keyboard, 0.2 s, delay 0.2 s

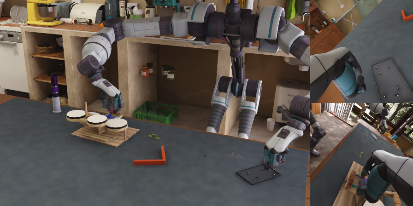R -208 693 1648, 0 100 0, 85 0 -52, 3, tips 24 42 133, 27 75 135, 9 55 83. L 444 716 1159, 0 100 0, 78 0 63, 0, tips 24 -44 134, 27 -72 136, 9 -54 93. Base. Camera 1547, 0 37 93, 100 0 0

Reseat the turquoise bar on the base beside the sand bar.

R> f9 x2
